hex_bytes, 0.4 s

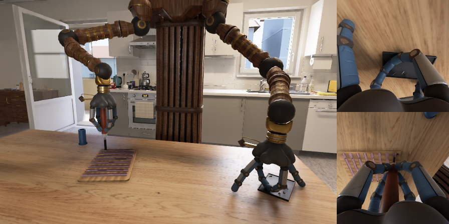R -323 274 928, -3 100 -5, 69 5 72, 22, tips 0 -20 179, 21 1 178, 0 22 178, -21 1 178. L 361 403 617, -5 100 -1, -15 0 99, 0, tips 0 7 162, 126 0 172, 0 -8 162, -141 0 162. Base. Camera 408, 0 20 98, 100 -1 0

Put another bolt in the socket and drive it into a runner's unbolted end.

80380E86E800800800F6380080080080080080080080080080080080080D7FE77C800800800FFF800800800800800800800800800800800800800800800
